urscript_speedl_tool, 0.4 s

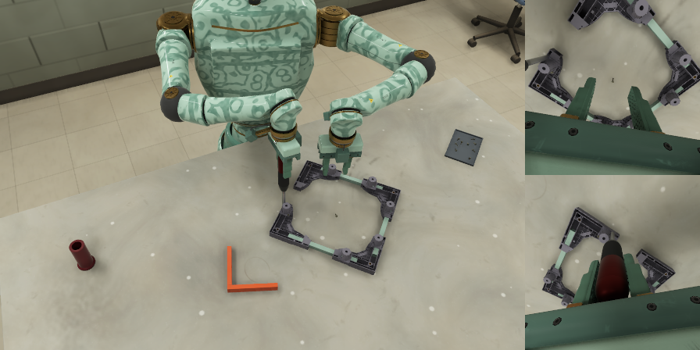R 60 911 822, 5 100 -7, -36 9 93, 32. L 206 934 840, 0 100 1, 100 0 7, 46. Base. Camera 1086, 0 75 66, 100 0 0

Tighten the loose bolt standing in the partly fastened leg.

speedl(in_tool([-0.001, 0.083, 0.007, 0.52, 0.00, -0.01]), a=5) # right
rq_move(255) # right
speedl(in_tool([0.000, 0.000, 0.000, 0.00, 0.00, 0.00]), a=5) # left
rq_move(149) # left
set_base([0.000, 0.000, 0.000])
